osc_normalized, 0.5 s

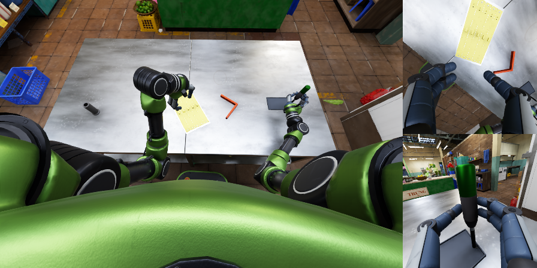R 634 -545 884, 86 -52 -1, -52 -86 -1, 23, tips 0 -21 145, 12 19 146, -12 20 146. L 448 103 1045, 17 -3 -99, 70 -70 14, 50, tips 0 34 145, 12 -33 146, -12 -32 146. Base. Camera 89 2 1577, 36 2 -93, 6 -100 0

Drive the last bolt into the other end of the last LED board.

[0.000, 0.003, 0.040, 0.000, 0.000, 0.000, 0.87, 0.000, 0.000, 0.000, 0.000, 0.000, 0.000, 0.000, 0.000, 0.000, 0.000, 0.000, 0.000, 0.000, 0.000, 0.000, 0.21, 0.000, 0.000, 0.000, 0.000, 0.000, 0.000, 0.000, 0.000, 0.000, 0.000, 0.000, 0.000]
